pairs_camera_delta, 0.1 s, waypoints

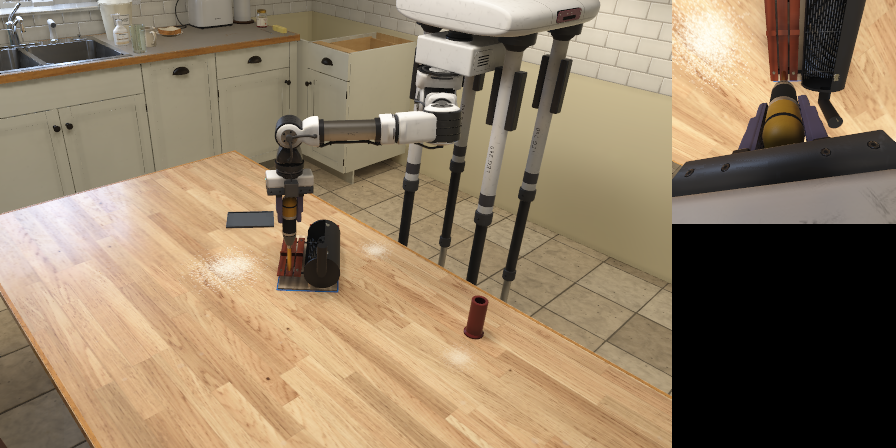R -116 -18 1402, -4 87 49, 98 -6 19, 36. Base. Camera 891, 4 -87 -50

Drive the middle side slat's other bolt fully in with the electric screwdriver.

position x=+0 y=+2 z=+3 rotation rx=+0.4 ry=+0.3 rz=-0.2 grip=-36 | base forward=+0 left=+1 turn_left=+0.0
